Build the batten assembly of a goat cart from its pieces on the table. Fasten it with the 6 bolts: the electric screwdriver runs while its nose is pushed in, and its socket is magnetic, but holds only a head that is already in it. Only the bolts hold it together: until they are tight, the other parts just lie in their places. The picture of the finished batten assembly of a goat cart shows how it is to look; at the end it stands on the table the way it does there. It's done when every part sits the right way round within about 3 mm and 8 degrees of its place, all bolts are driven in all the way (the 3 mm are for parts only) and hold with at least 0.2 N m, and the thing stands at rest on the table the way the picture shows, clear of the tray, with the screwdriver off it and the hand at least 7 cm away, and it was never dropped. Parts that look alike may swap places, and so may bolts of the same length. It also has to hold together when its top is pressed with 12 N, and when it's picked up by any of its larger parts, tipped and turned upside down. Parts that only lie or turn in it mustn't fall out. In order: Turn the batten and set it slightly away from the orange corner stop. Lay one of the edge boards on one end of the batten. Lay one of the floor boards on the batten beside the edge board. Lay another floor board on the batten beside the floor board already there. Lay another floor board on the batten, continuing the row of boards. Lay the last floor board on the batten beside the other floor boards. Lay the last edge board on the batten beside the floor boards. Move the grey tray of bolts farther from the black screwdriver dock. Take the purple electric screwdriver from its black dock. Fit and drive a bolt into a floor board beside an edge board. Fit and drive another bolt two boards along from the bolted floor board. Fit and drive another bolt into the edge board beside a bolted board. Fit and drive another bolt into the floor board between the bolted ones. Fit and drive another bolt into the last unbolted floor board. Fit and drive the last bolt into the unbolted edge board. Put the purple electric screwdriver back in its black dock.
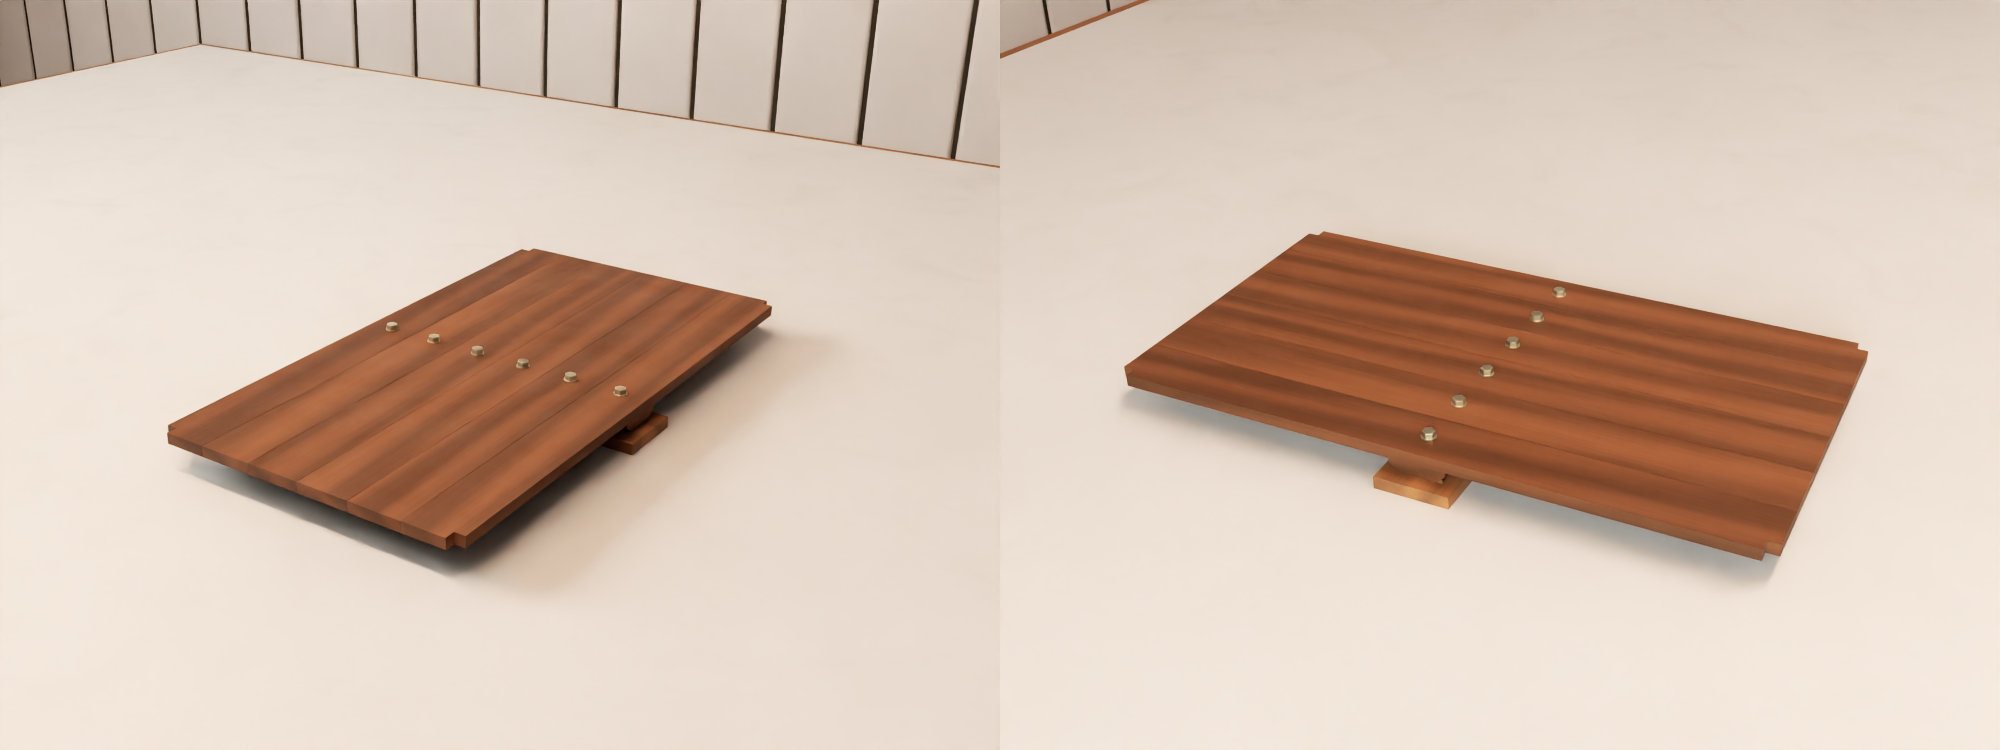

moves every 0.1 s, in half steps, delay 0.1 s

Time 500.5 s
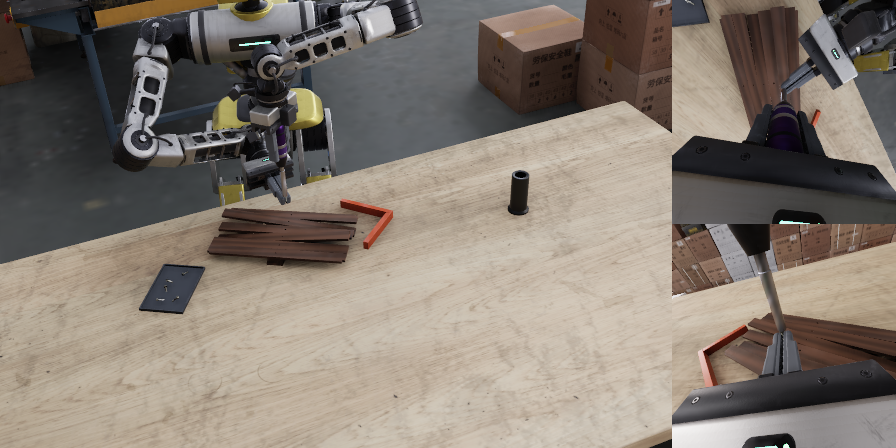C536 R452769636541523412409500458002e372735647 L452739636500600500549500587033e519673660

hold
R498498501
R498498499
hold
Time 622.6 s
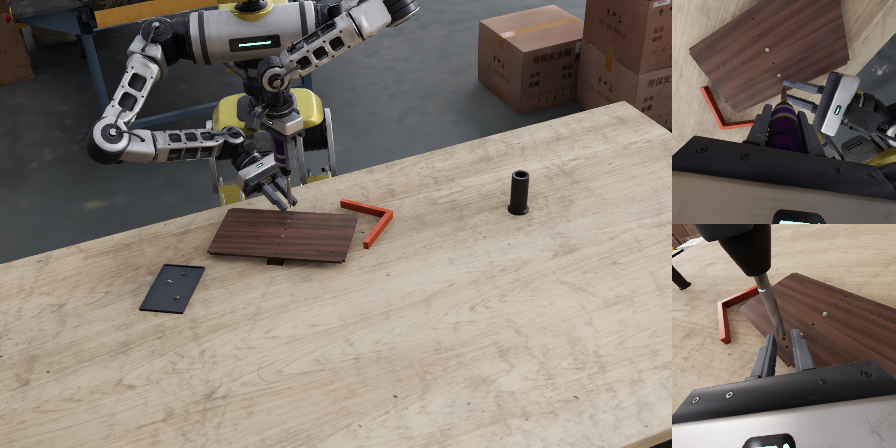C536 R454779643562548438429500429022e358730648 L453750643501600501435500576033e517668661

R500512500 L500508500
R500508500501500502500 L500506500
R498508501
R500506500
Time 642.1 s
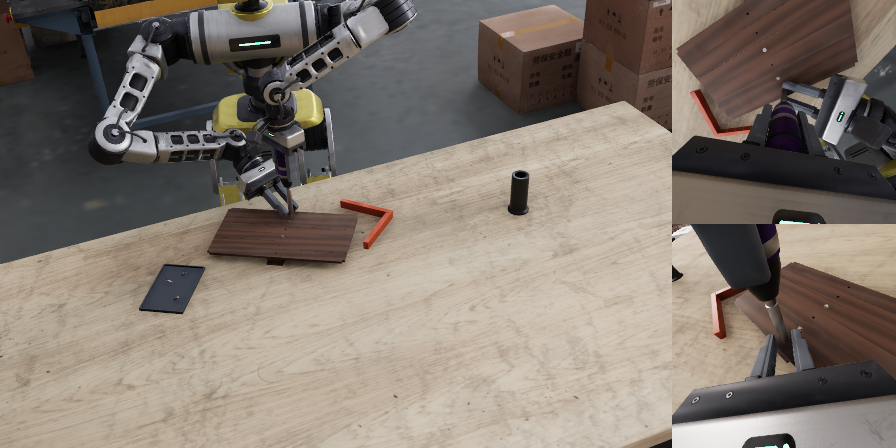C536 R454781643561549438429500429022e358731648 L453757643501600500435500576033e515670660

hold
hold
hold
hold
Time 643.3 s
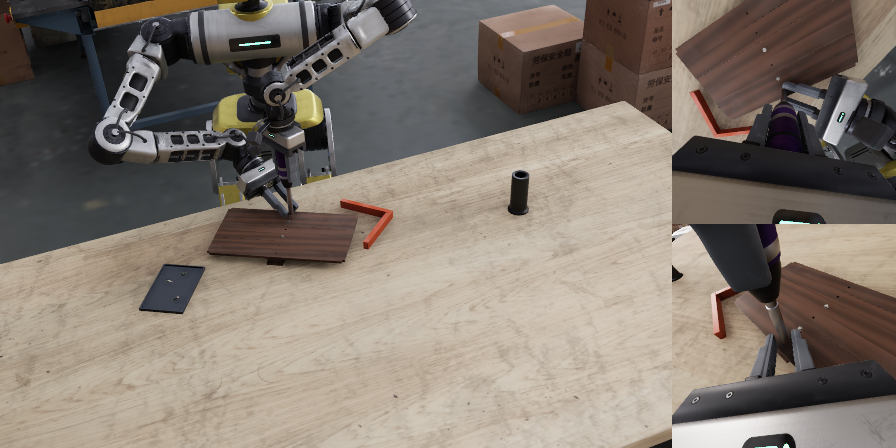C536 R454781643561549438429500429022e358731648 L453757643501600501435500576033e515670659

R499506498
L500508500
R498506501
L500508500
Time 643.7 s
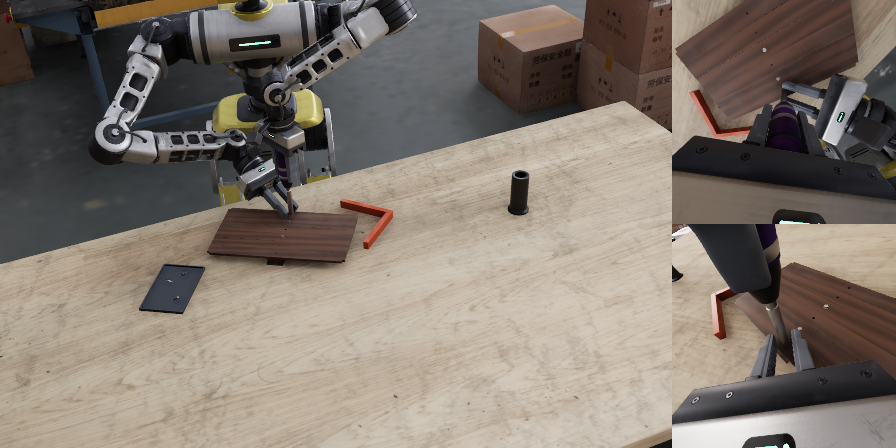C536 R454781643562549438429500429022e358731648 L453758643501600500435500576033e515670659

L500508500
R500508500502500501500
hold
R498508501 L500508500
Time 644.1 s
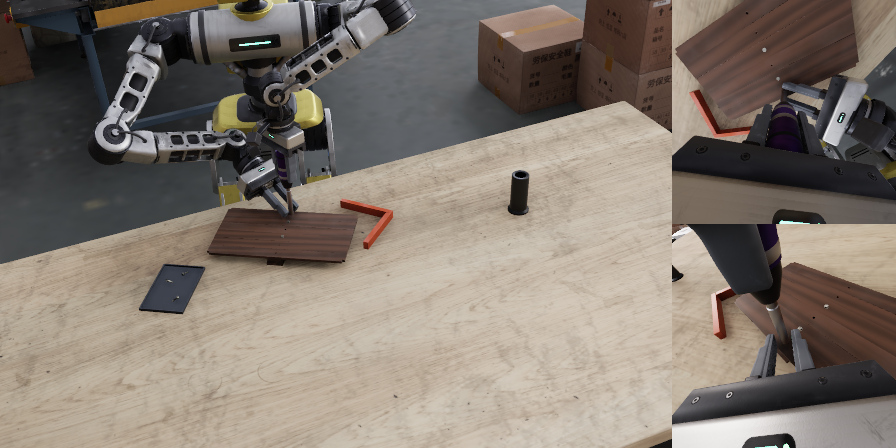C536 R454781643562549439429500429022e358731648 L453758643501600500435500576033e515670659

hold
L500508500
hold
L500510500
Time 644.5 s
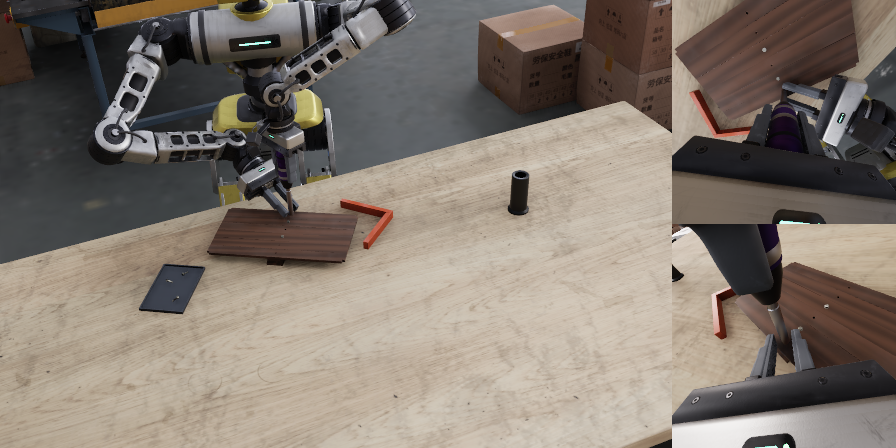C536 R454781643562549439429500429022e358731648 L453758643501600500435500576033e515671659

hold
hold
hold
hold
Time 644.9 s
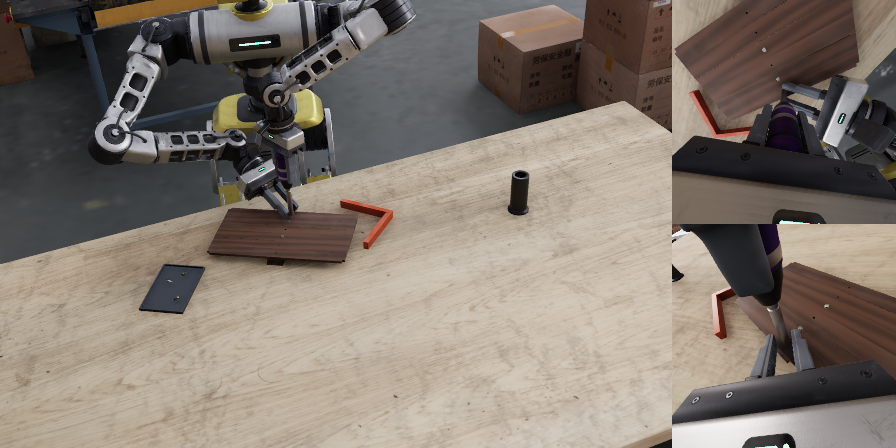C536 R454781643562549439429500429022e358731648 L453758643501600500435500576033e515671659

hold
L502508499
hold
hold
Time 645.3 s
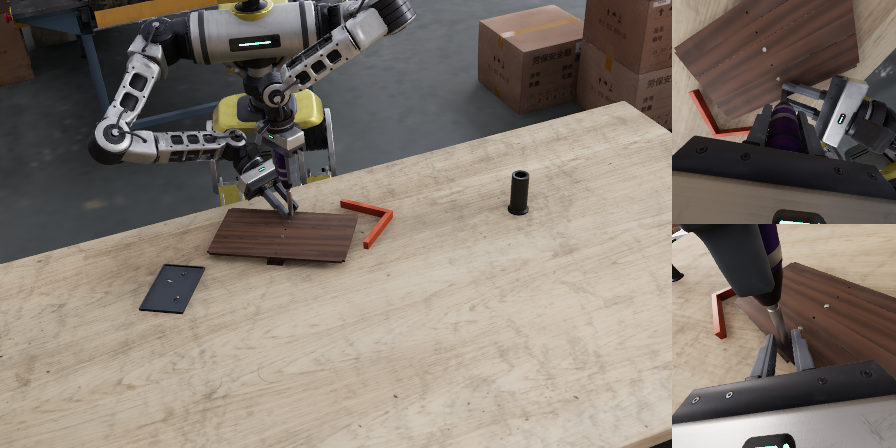C536 R454781643562549439429500429022e358731648 L453758643501600500434500575033e515671659

hold
L502510499
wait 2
L501510502
hold
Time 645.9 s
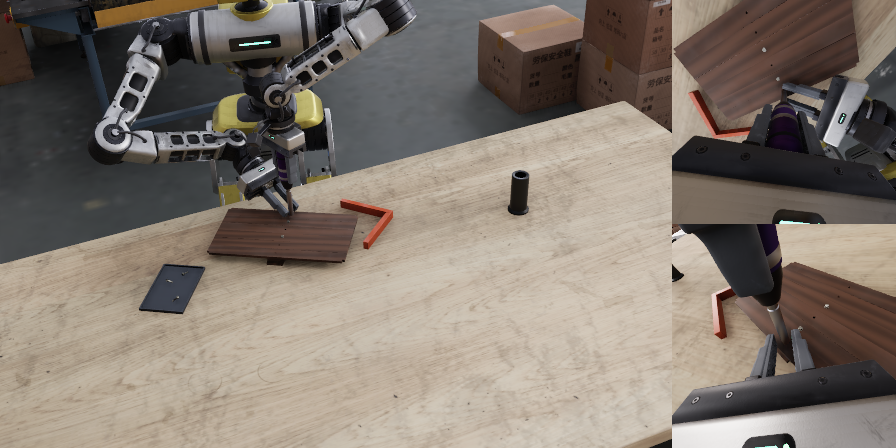C536 R454781643562549439429500429022e358731648 L453758643501600500435500576033e515671659

hold
hold
hold
hold
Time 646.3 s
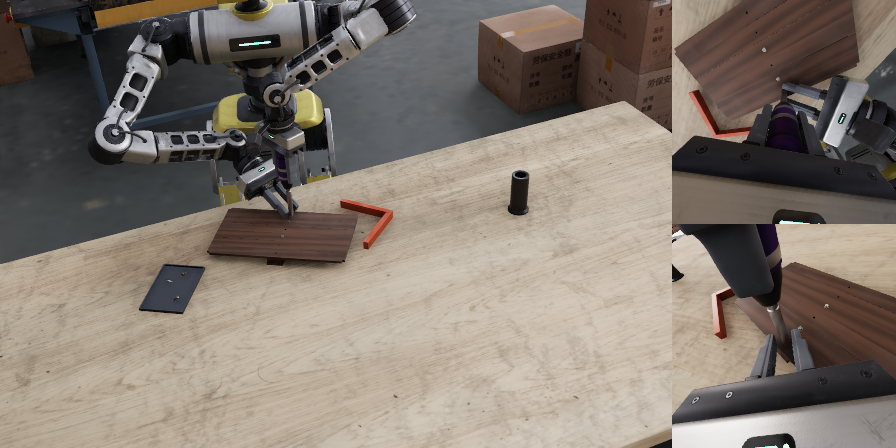C536 R454781643562549439429500429022e358731648 L453758643501600500435500576033e515671659

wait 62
L502508499
L502502499
L502496499
L502490499
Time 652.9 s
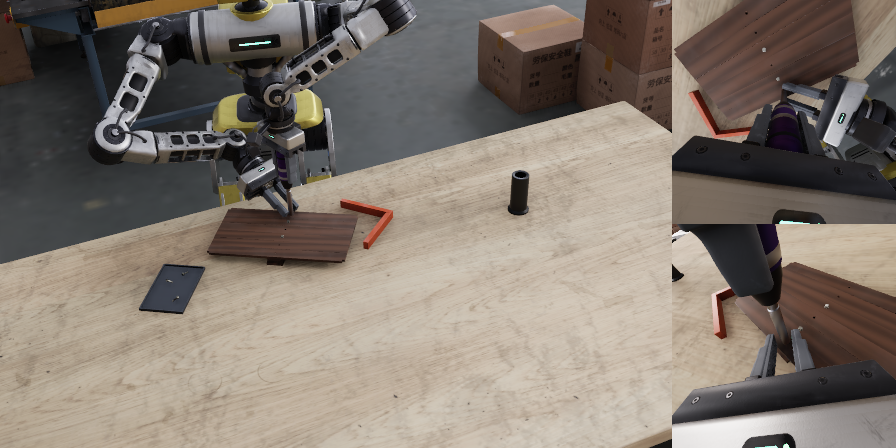C536 R454781643562549439429500429022e358731648 L453758643500600500435500576033e516671659

L502482499
L502460499
R498506501 L499444498
R493498504 L496434493500506500500e505472517
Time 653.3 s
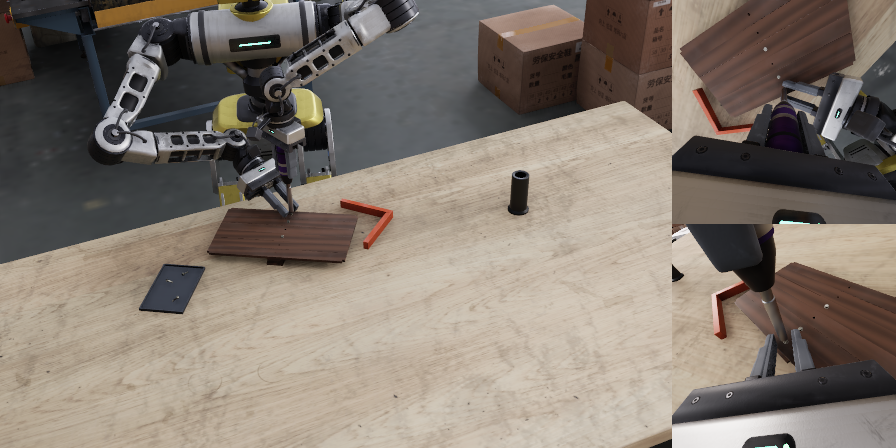C536 R454781643562549439429500429022e358731648 L454752643501600501435500576033e517668662

R486486510 L496432485500512500500
R472468518502504499500 L494452460500528500500
R457462524505510497503 L489478437500546500500
R443472495518532489500 L489494445500544500500e483518482
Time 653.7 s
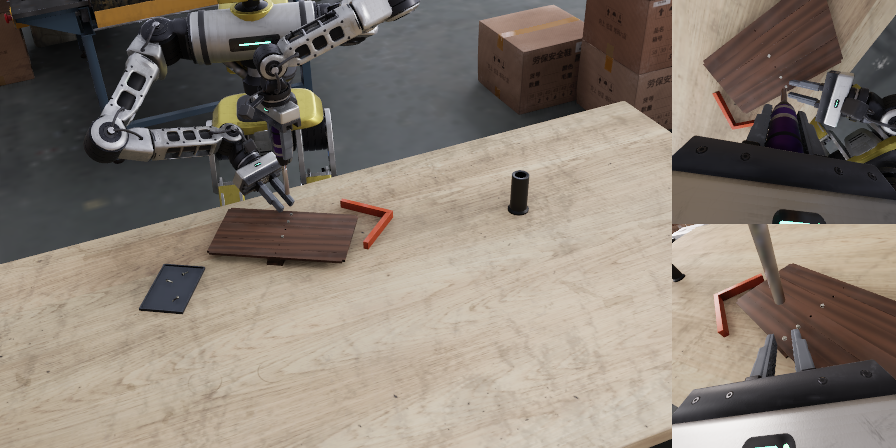C536 R449777646560550438428501431022e353729649 L452740637501600501448500586033e516667661

R433486458532558481495e460502519 L493498467500530500500
R429496434541574475500 L498498484498516501500
R427502422545582474500
R425504421545584474500 L499498496
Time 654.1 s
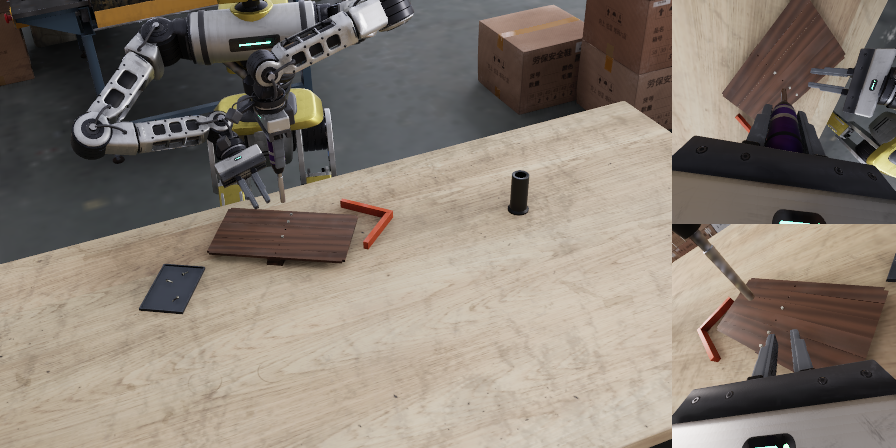C536 R434774636538560430408527473019e345729654 L451739630501600500466500594033e514669660

R425504423545584474497 L499498496
R426506425545586474500
R427506428547586473500e486486504 L499500498
R428504432546584471500
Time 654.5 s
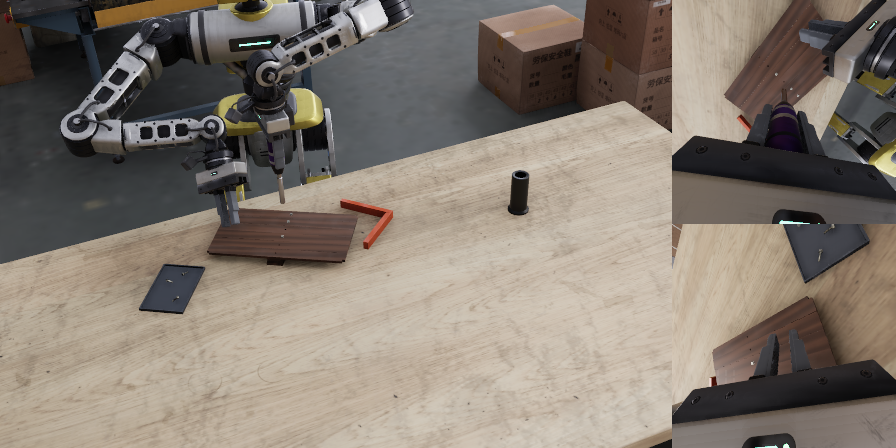C536 R417775619508579439422543545016e341728656 L451739629501600500466500594033e514669660

R433502435544584472497
R433502435545584474500
R435500435545582474500
R442502437543578474500
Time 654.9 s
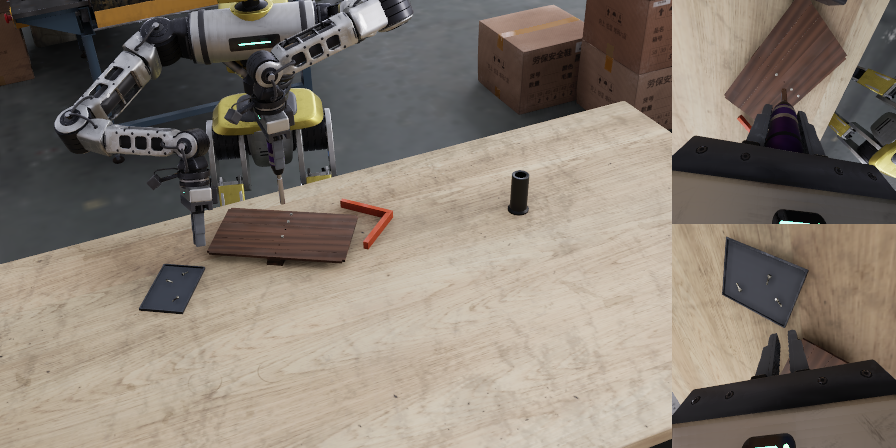C536 R402775604497595469477529593013e340726655 L451739629501600500466500594033e514669660

R450508443539572475500
R461522456530554482500
R474536472520536489503
R486542487509518495500
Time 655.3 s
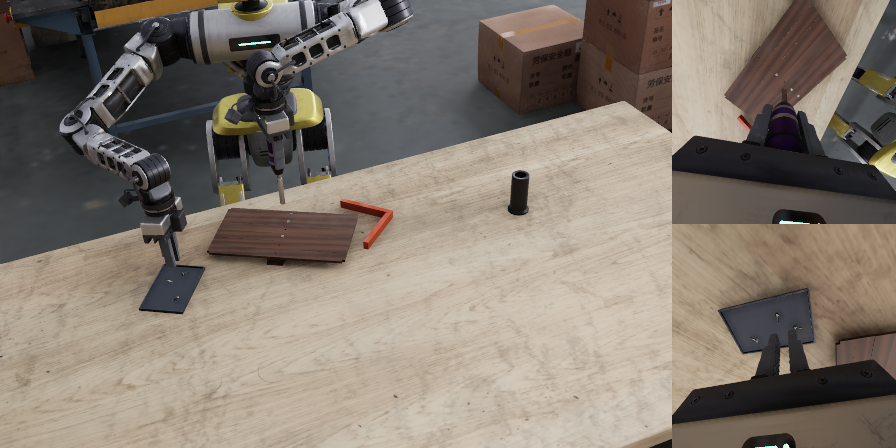C536 R392779593505600496527502596013e345727652 L451739629501600500466500594033e514669660

R495538495502506499496
R500522500498500501500
hold
hold
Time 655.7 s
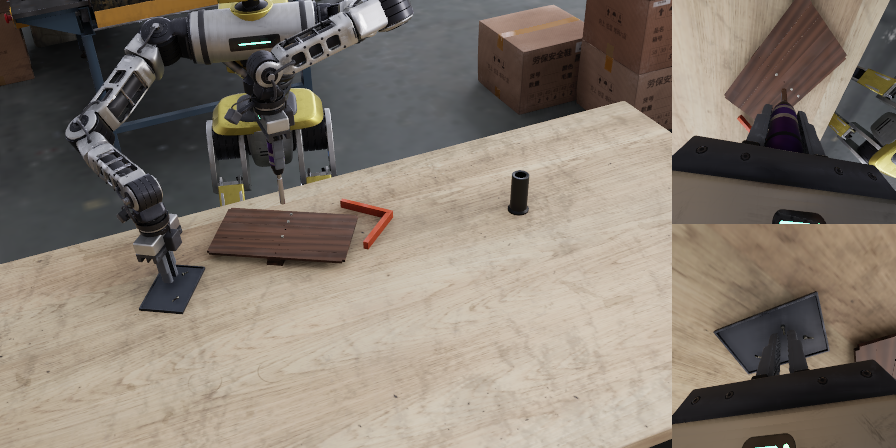C536 R391785592507600498532500595012e346729653 L451739629501600500466500594033e514669660

R500500500
hold
hold
R500500500
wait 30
R500502500500504500500
R502506499500510500500
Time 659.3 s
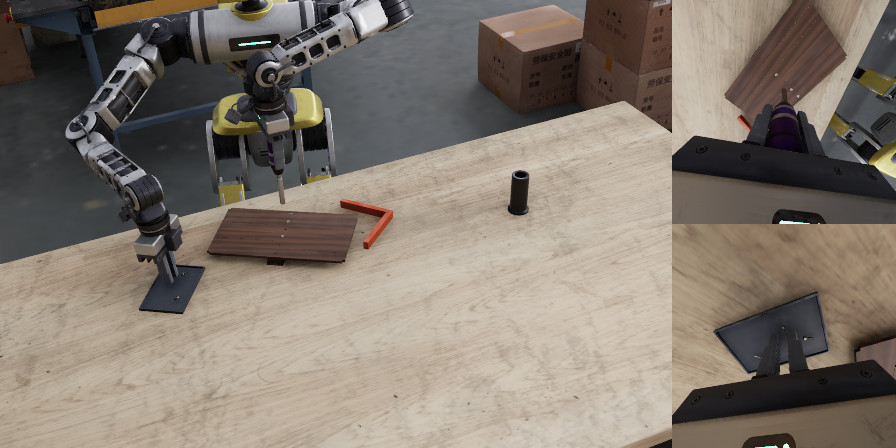C536 R391785592506600497532500595012e346729653 L451739629501600500466500594033e514669660

R502510499500508500500
R502510499500504500500
R500508500
R500508500
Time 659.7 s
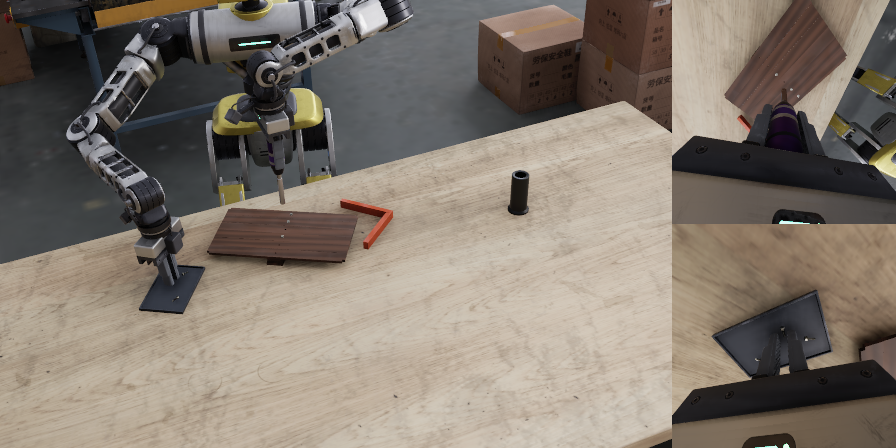C536 R391787592506600497537500593012e347730653 L451739629501600500466500594033e514669660

R500508500
hold
R500502500500500500496
hold
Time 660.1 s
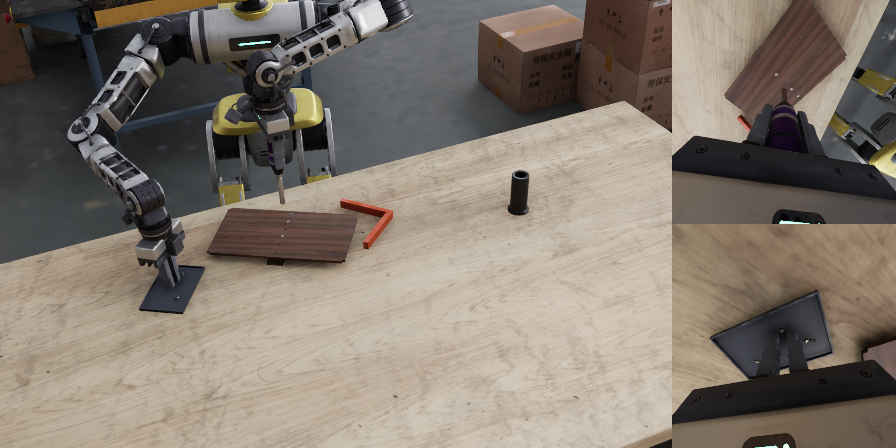C536 R391788592506600497537500593012e347731653 L451739629501600500466500594033e514669660

hold
hold
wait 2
R498502501500500500494
hold
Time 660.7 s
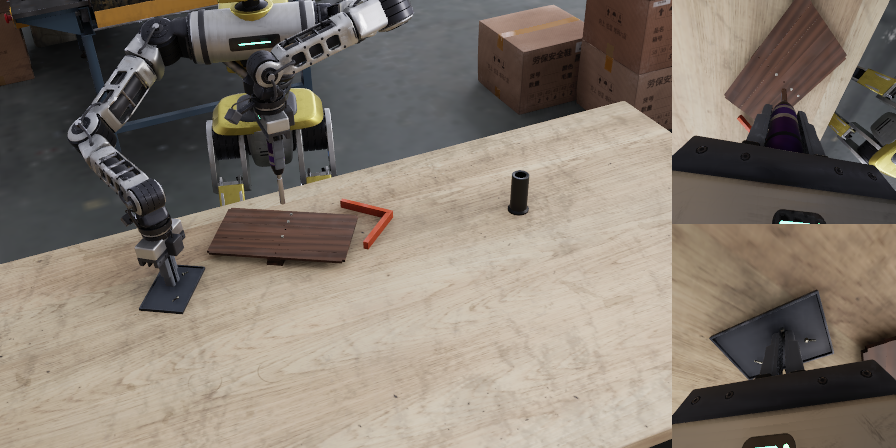C536 R391788592506600497537500593002e347731653 L451739629501600500466500594033e514669660

hold
hold
hold
hold
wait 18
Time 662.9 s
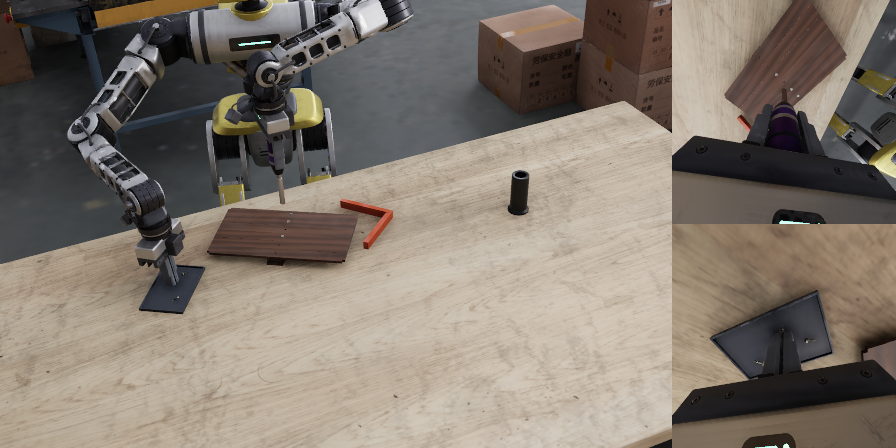C536 R391788592506600497537500593002e347731653 L451739629501600500466500594033e514669660

R501496502
R501484502
R502466501498496501500e491480496
R506446507495492503500
R514446515484478510500
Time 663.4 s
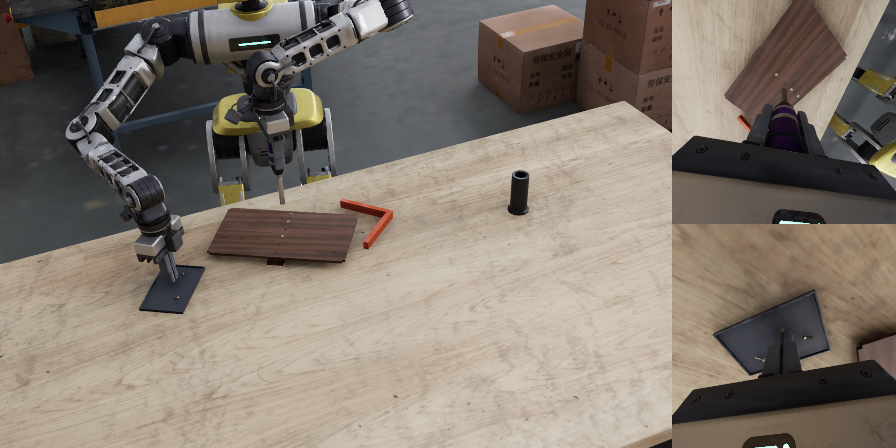C536 R392783593506600496535502594002e345727653 L451739629501600500466500594033e514669660

R528468528468456521500
R541488539456438528500
R549496543449430532500
R556496545447426535500
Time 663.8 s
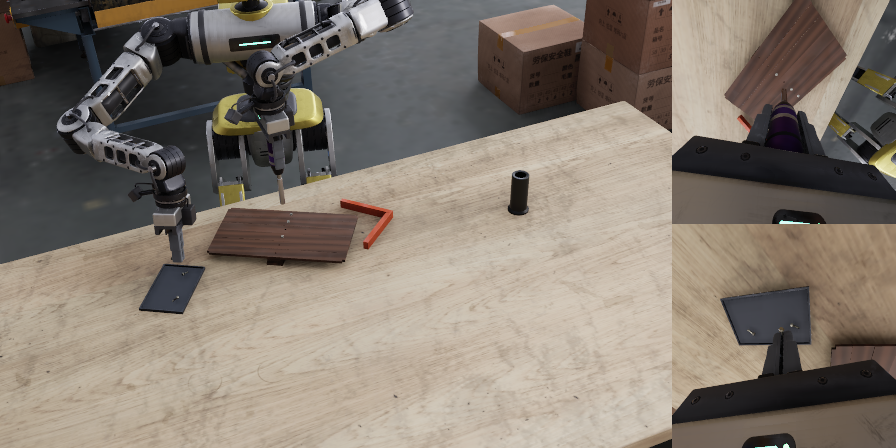C536 R399776599495595469496531595002e340726655 L451739629501600500466500594033e514669660

R559494549447426535500
R560492548447426535500
R562490547447426535500
R565488551445426533500
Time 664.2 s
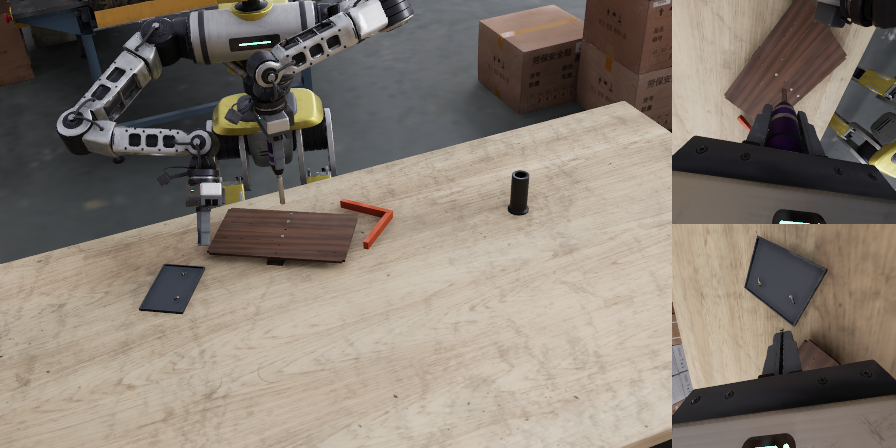C536 R412775610500573432438554558002e341729656 L451739629501600500466500594033e514669660

R566490555445424533500e504506499
R567490559447424533500
R567488559447426533500
R567490557447428533500
